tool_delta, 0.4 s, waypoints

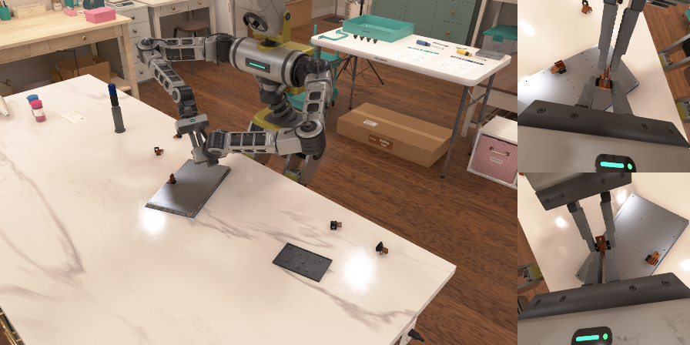R -211 794 1369, 29 80 -52, -90 4 -44, 8. L -194 814 1338, -31 69 65, 90 0 43, 29. Base. Camera 1683, 0 54 84, 100 0 0

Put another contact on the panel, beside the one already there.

R500500501500500500503 L500500500500500500494 B500500500
